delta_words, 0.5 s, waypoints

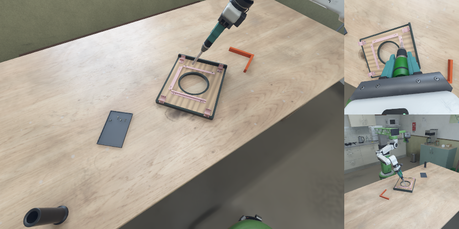R 157 345 556, -38 91 14, 42 4 91, 31. Base. Head -31 59. Camera 546, 0 86 51, 100 0 0

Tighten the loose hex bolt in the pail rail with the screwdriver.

R right 31 up 19 near 11 tipnear 7 tipright 19 close 30 B500500500
